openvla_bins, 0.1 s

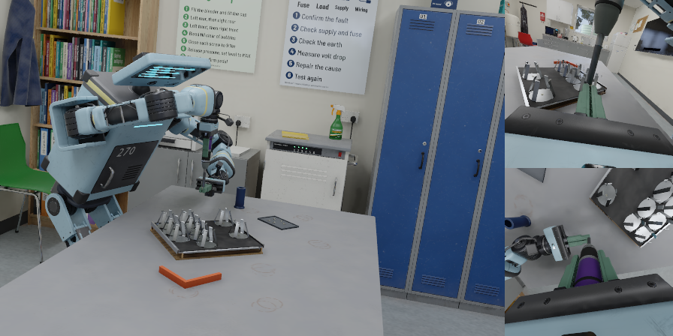R -175 -58 2119, -10 97 20, -18 18 -97, 33. L -194 85 2158, -24 16 -96, -97 -15 21, 2. Base. Camera 649, 11 -97 -20

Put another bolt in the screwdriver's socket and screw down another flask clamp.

127 129 128 129 124 127 0 128 128 128 128 128 128 0 128 128 128
